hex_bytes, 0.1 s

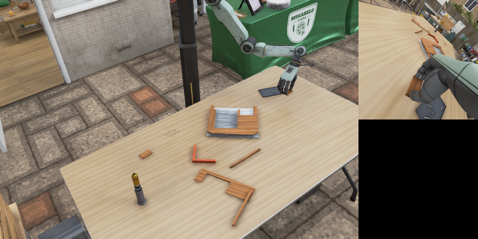R 613 1249 1774, -1 100 0, -75 0 -66, 47, tips 19 24 149, 27 88 150, 5 92 150, -16 87 146. Base. Camera 1331, -6 63 78, 100 10 0

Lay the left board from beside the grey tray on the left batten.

7B88CC7E08008027C0B8E800800800800800800800800800800800800800800800
